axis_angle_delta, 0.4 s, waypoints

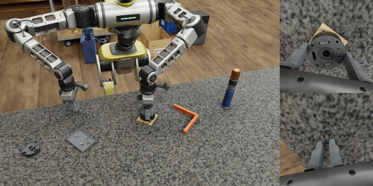R 340 -317 41, 2 8 -100, 97 -26 0, 13. L 456 9 50, 0 1 -100, 96 -28 0, 74. Base. Camera 1242 -236 842, -74 20 -64, 25 97 1

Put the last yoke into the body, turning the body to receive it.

right position: 0.0 0.0 0.0; rotation: 0.37 -0.91 -0.19 0.1; gripper: 0.0
left position: -0.1 -0.1 0.3; rotation: -0.01 0.01 -1.00 23.8; gripper: 6.4
base: 0.0 0.0 0.0
